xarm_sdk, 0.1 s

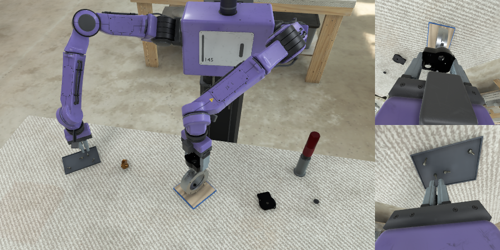R 381 -565 40, -5 -2 -100, 49 -87 -1, 9. L 517 -72 202, -1 0 -100, -67 -74 1, 68. Camera 1136 -5 1008, -69 -10 -72, -12 99 -3
right.set_servo_cartesian([381.0, -564.7, 39.9, -179.6, 3.3, 29.6])
right.set_gripper_position(81)
left.set_servo_cartesian([517.1, -71.9, 201.9, 179.7, 0.4, -42.3])
left.set_gripper_position(617)

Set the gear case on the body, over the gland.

right.set_servo_cartesian([380.8, -564.6, 39.9, -179.6, 3.2, 29.7])
right.set_gripper_position(86)
left.set_servo_cartesian([516.6, -71.5, 199.1, 179.7, 0.4, -42.3])
left.set_gripper_position(527)
